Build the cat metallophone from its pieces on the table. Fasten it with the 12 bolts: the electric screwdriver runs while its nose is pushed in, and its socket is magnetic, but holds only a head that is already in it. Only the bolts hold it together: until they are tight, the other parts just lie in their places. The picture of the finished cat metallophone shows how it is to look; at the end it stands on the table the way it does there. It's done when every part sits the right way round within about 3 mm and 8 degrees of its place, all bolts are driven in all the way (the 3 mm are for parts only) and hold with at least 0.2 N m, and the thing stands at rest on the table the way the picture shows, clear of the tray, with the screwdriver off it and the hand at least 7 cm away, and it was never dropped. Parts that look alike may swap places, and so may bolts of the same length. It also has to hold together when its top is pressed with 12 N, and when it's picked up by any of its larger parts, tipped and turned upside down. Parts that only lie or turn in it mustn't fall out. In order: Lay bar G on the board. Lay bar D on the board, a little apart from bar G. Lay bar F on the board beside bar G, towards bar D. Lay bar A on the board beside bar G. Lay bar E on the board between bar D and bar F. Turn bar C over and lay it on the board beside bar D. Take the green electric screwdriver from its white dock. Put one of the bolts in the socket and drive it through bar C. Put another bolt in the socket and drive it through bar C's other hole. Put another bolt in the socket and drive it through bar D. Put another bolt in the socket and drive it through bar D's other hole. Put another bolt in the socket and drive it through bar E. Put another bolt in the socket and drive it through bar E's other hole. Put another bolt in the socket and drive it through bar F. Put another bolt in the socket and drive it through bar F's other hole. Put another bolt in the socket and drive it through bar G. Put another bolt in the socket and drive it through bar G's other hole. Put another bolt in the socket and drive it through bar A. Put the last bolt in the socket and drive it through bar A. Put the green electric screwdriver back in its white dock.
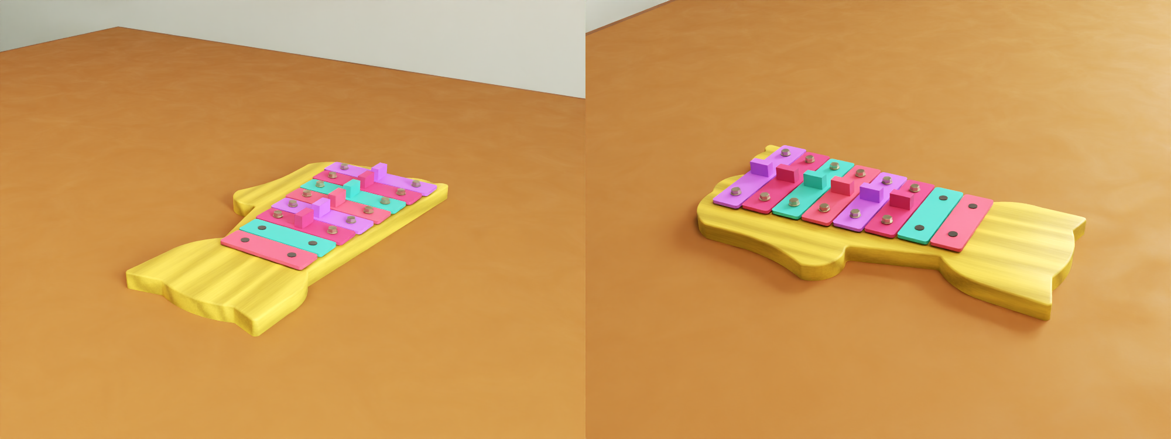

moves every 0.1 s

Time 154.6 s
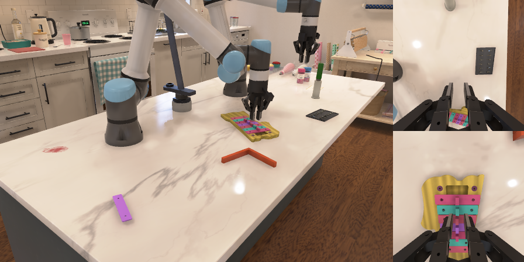C523 R563609547501600500407501463022 L633567629500600500566500425021

R481472475
R473483465500499501497
R469494460500499501500
R469500458
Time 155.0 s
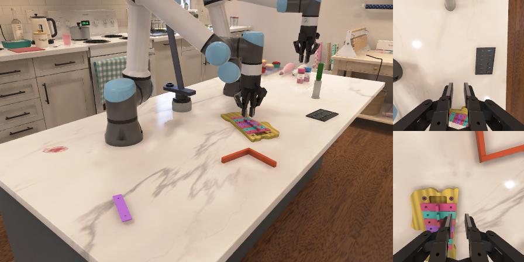C523 R551603532501600500407501462024 L633567630500600500566500425021

R468502457
R468501458500499501503
R468501459
R468502458
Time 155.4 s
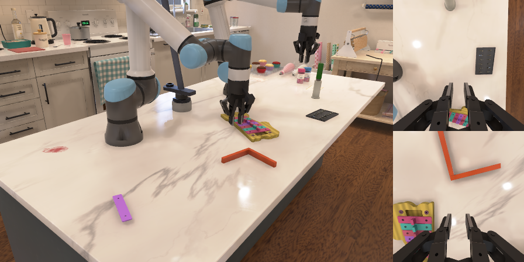C523 R537603513501600501408501461027 L633567629500600500566500425021

R468502457499499500500
R469502457499499500503
R469502456
R469501457
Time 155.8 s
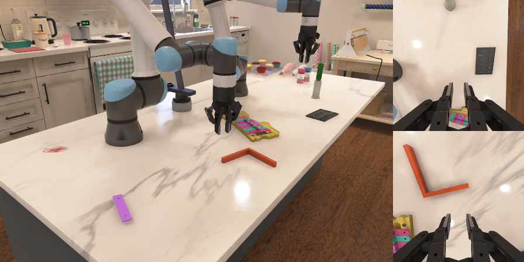C523 R525604496501600501408502460030 L633567629500600500566500425021

R469500457499499501500
R469500457499499501503
R468500457
R468501457
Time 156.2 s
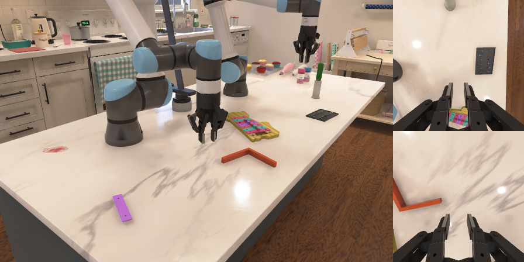C523 R509604475501600501409501459033 L633567629500600500566500425021

R469501456499499501500
R469501456499499501503
R469501456
R468501456
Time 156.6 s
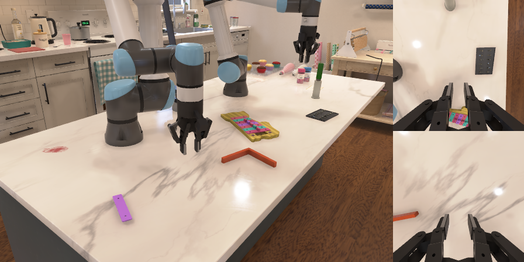C523 R496604456501600501409501459036 L633567630500600500566500425021

R468500458499499501500
R467500457499499501503
R467503456
R467503456
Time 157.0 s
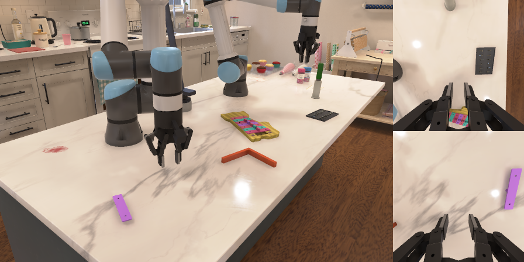C523 R483604440501600500409501458039 L633567630500600500566499425021

R468502457500499500500
R468501457500499500503
R467502456
R468504456499499501500
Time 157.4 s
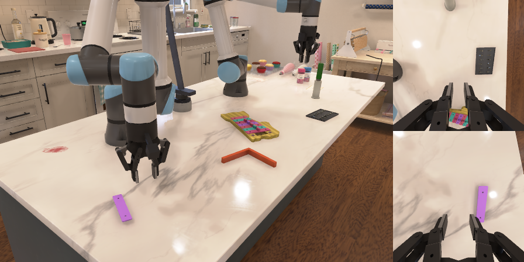C523 R467605418501600501410501457042 L633567630500600500566500425021

R469509457
R475518467
R484528481
R492529491499500500505
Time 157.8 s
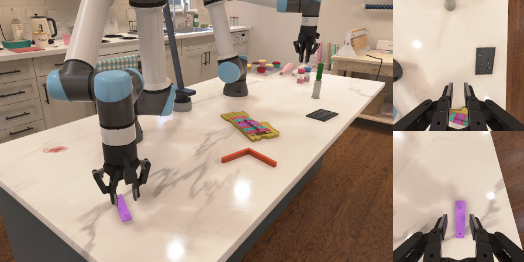C523 R458614406500600501410501456042 L633567629500600500566500425021

R498523497
R501513499499500500497
hold
hold
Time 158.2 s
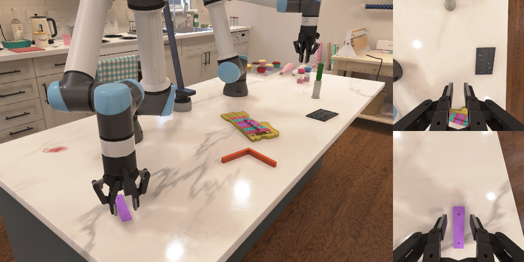C523 R458619406501600501410501456043 L633567629500600500566500425021

hold
hold
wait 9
R500502500
R500505500
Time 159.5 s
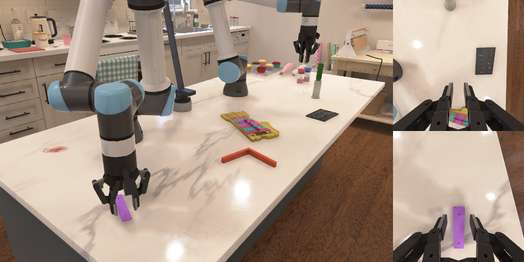C523 R458619406501600501410501456043 L633567629500600500566500425021

R499508501
R499509500
R500509500
R500509500
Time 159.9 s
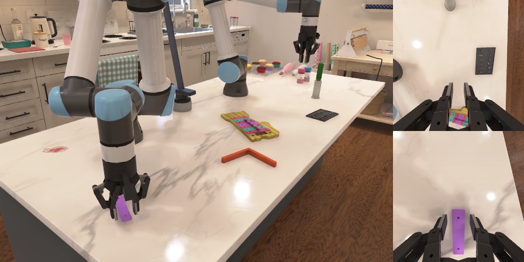C523 R458623406501600501410501456043 L633567629500600500566500425021

R500506500
hold
hold
R500500500500500500460
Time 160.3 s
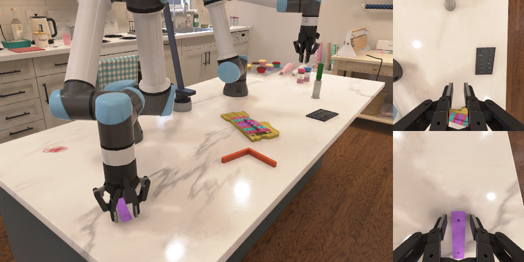C523 R458624406501600501410501456043 L633567629500600500566500425021

R500500500500500500460
R500500500500500500460
R500500500500500500490
R500500500500500500490
R500500500500500500490
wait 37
R500499500 L500500499
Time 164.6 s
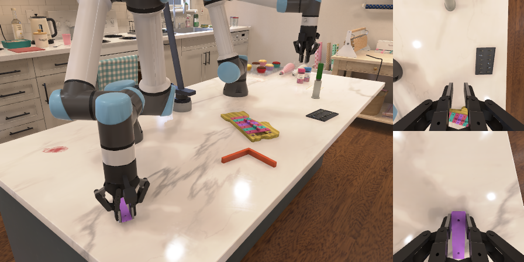C523 R458624406501600501410501456024 L633567629500600500566500425021

R500492500 L497500495498502499500
R500482500 L491501489496504498500
R502470502 L484502480493506496500
R506463507503500500500 L479502473491509494500
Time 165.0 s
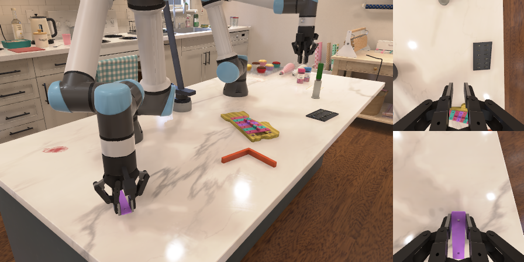C523 R458619406501600500410501456024 L630567626502600496563495423021

R517465518509500500500 L477502469489511493500
R527473528515500499500 L476502466488512493500
R533483533517501498500 L475502465487512493500
R535490535519501498500 L475503466487511493500
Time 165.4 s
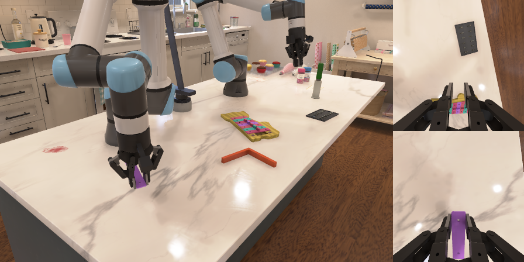C523 R468605417502598517410509457024 L619568610511597477546474415021

R536493536520500498500 L474503466487512493500
R536494536520501497500 L473503466487512493500
R536495536520501497500 L473503465486512493500
R537496536520501497500 L474503465486512493500
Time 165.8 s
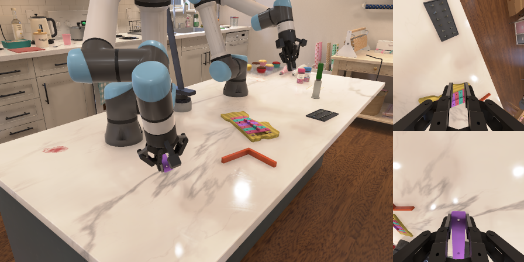C523 R484602433505590544410523463024 L607569595516589457527455415021

R537495536520501497500 L475503466487512493500
R538494537520501497500 L475503466487512493500
R537493537520501497500 L475502466486512493500
R536493536520501497500 L474502467486512493500
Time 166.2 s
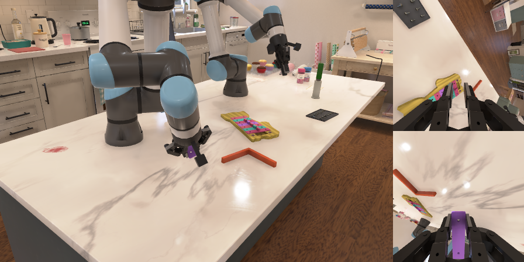C523 R500599449508574566411535471024 L597570580516578439507438422021

R536494536520501497500 L473503466487512493500
R536494537520501498500 L472503465487513493500
R535494537520501498500 L473503466487513493500
R535494536520501497500 L474503466486512493500
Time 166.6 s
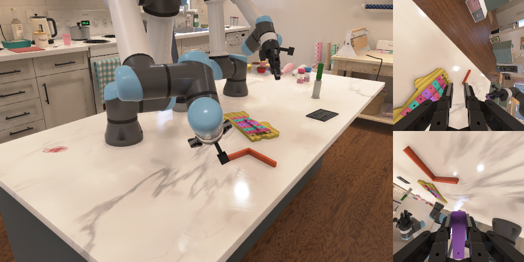C523 R515597465510553584412543483024 L585571565511564424486426435021

R535494535520502497500 L474503464486512493500
R535494535520502498500 L474502465486512493504
R535493535520501498500 L473502465487513493500
R536493535520501498500 L472502465487513493496
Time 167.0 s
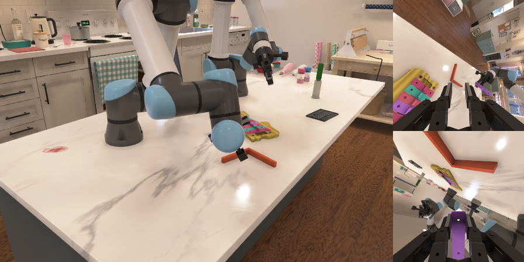C523 R528594479512530595413549495024 L575572552504550414469418451025

R536493535520502497500 L472502466486512493500
R536493535520502497500 L473503466486512493500
R537493536520501498500 L474504464487512494500
R536493535520501498500 L476505463489511495500
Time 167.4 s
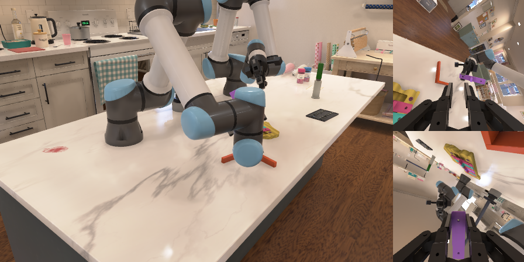C523 R546590496513499599415551511024 L561573534492532406452416475022

R533494532518502498500 L483506465493507496500
R527496525515502499500 L491506471496503498500
R520498518512501500500 L495505478
R513499512508501500500 L497504485
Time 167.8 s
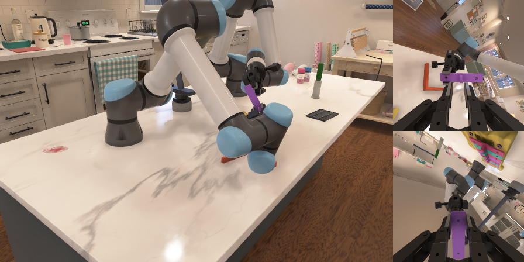C523 R558588508514478597416548523024 L556576521487527405447417484022

R506500506504501499500 L499502493
hold
hold
hold
hold
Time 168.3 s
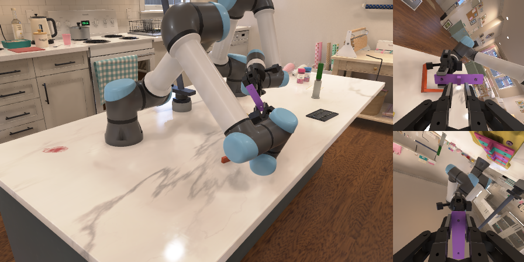C523 R559588509514474596416548526024 L556576520487526404447416484022

hold
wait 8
L499501497
L498502493499500500500
L498503490
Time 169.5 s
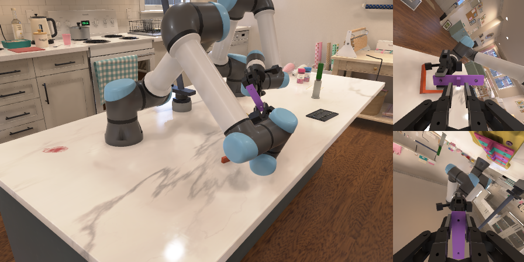C523 R559588509514474596416548526024 L555577518487526404447416485022

L499503490
L499502491
L499502492
L499502494
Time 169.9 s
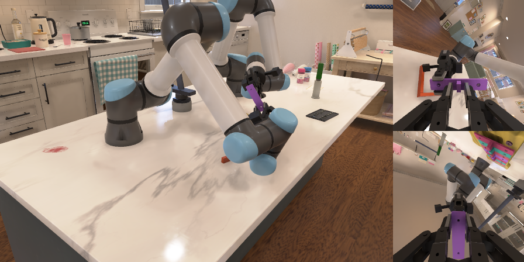C523 R559588509514474596416548526024 L555578514486526404447416485022

hold
hold
L500500500500500500478
hold
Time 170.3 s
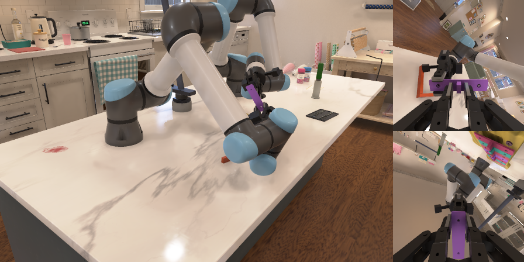C523 R559588509514474596416548526024 L555578513487525404447416485021

hold
hold
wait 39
R500500500500500500517
hold
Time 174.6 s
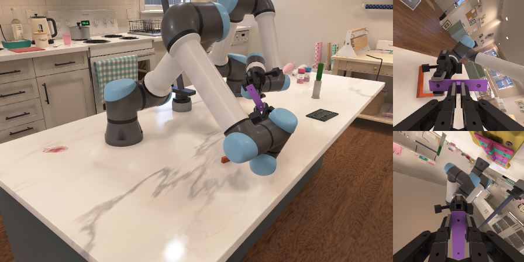C523 R559588509514474596416548526032 L555578513487526404447416485007

hold
hold
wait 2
R500500499
R499502493
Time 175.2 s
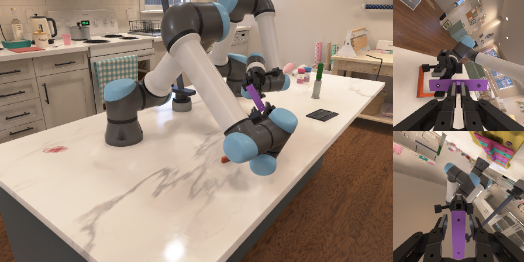C523 R559588509514474596416548526042 L555578513487526404447416485007

R497504485
R495506475499499500500
R492506469497498499500
R488502472492497497500
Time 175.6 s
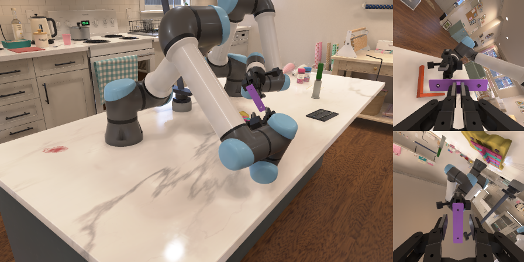C523 R557590499513476596416549523042 L555578513487526404447416485007

R486497480487495495500 L500500500500499500500
R485493487485493494500 L501501501501496502500
R484493492484493494500 L502502502502493505500
R484493495483493494500 L504503503503490508500
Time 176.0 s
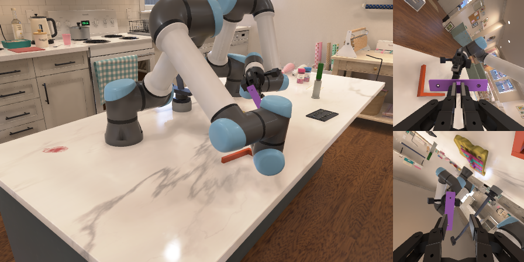C523 R550588492504496600420559505042 L555579514491527404451415481007

R485493495484493494500 L505505504504487509500
R485493494484493494500 L504506505504486509500
R485492495484493494500 L503506505504486510500
R485492495484493494500 L504506505505485511500
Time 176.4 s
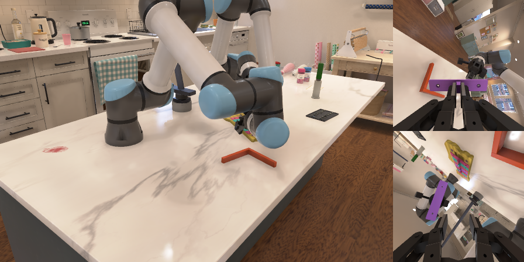C523 R544585489494520598426565482042 L557581516505532405470410468007

R485492494483493494500 L504506505505485510500
R485492494483493494500 L503505506505485510500
R485492494484493494500 L503506506505485510500
R484492493484493494500 L504507505505485510500
